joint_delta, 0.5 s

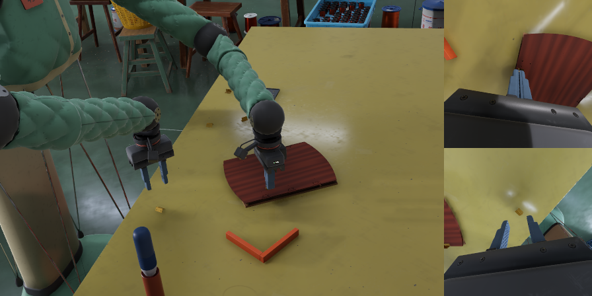R joints 84 49 -124 129 -121 64 -46, 498 -191 868, 0 0 -100, -71 -71 0, 38. L joints 53 14 -73 79 53 -88 92, 784 -85 817, 0 0 -100, -53 85 0, 0. Torso joints 831. Camera 1040 -1172 1655, -28 80 -54, 96 28 -9

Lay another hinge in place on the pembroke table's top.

L493497497499494505503500
